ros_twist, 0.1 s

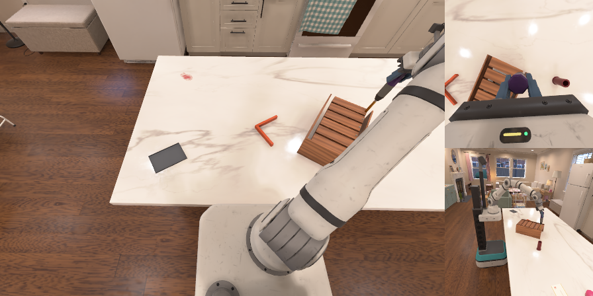R 591 -491 290, 38 -4 -92, -9 -100 0, 30. Base. Head 0 58. Camera -8 151 759, 53 0 -85, 0 -100 0

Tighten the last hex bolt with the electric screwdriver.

twist: {linear: {x: 0.000, y: 0.006, z: 0.016}, angular: {x: -0.06, y: 0.01, z: 0.01}}
gripper: {position: 0.000}
cmd_vel: {linear: {x: 0.000, y: 0.000}, angular: {z: 0.00}}
head: {pan: 0.00, tilt: 0.00}
